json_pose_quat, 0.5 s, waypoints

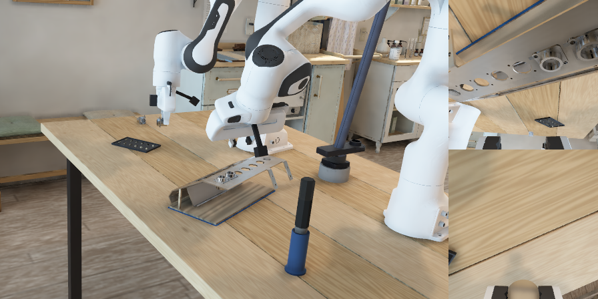R 463 -327 145, 7 17 -98, 35 92 18, 22. L 466 97 205, -18 -48 -86, 98 -19 -10, 34. Camera 1229 1119 595, -54 -78 -31, -83 55 8
{"right": {"position": [0.463, -0.327, 0.145], "rotation": [0.020, 0.180, 0.979, 0.090], "gripper": 0.022}, "left": {"position": [0.466, 0.097, 0.205], "rotation": [0.129, 0.736, 0.624, -0.231], "gripper": 0.034}}

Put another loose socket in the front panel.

{"right": {"position": [0.454, -0.182, 0.173], "rotation": [0.076, -0.120, 0.980, 0.142], "gripper": 0.000}, "left": {"position": [0.459, 0.101, 0.222], "rotation": [0.094, 0.547, 0.754, -0.351]}}
